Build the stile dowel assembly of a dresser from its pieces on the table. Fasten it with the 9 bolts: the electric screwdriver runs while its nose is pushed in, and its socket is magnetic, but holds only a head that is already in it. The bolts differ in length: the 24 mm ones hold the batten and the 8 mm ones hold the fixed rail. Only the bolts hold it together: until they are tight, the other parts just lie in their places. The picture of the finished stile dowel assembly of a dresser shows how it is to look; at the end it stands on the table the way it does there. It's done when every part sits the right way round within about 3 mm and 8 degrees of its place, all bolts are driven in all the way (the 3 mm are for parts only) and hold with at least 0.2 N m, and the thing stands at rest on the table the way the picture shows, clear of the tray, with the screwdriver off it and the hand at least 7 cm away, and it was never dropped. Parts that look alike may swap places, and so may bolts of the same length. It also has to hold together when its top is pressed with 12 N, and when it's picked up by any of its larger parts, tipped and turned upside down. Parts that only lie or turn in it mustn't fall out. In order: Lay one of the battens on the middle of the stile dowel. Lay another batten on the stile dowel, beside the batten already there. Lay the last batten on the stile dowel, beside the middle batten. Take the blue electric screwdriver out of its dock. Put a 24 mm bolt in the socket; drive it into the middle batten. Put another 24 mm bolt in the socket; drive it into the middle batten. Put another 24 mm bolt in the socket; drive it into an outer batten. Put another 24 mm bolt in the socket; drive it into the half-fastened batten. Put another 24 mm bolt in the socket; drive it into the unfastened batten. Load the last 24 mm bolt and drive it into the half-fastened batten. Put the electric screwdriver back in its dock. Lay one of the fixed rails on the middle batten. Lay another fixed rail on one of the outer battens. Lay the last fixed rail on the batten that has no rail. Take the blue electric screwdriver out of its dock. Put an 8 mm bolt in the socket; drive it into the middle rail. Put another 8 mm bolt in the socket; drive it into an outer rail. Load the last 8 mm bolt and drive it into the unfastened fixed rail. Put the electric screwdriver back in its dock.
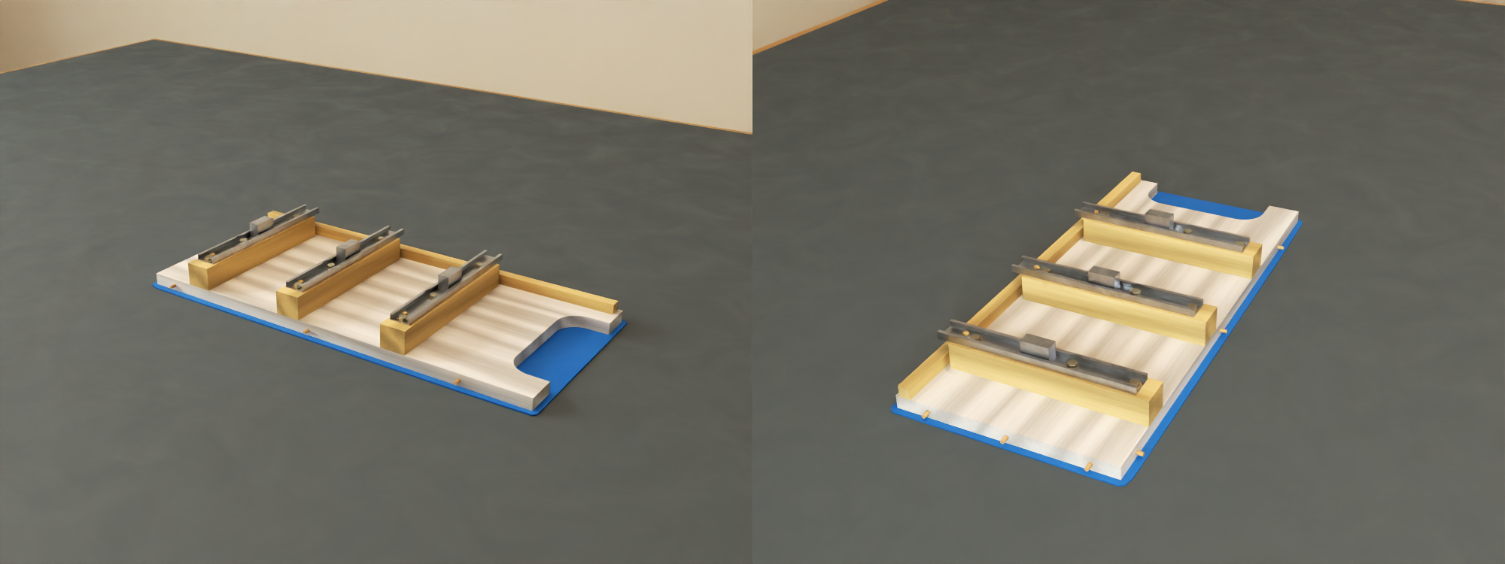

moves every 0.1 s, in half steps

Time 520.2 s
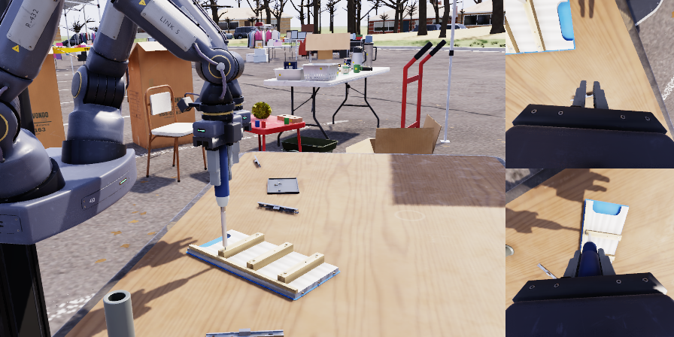C516 R478576487500600500551500586031e422465470 L481580542500600500439500580012e433460552

R497506500
R497508500
hold
hold
hold
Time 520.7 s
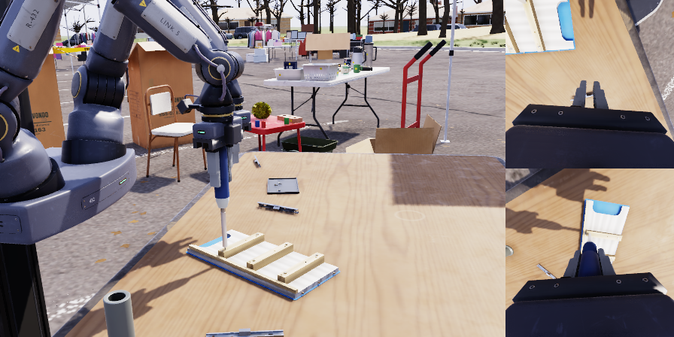C516 R478577487500600500551500586031e422465470 L481580542500600500439500580012e433460552

hold
hold
hold
hold
R498506501
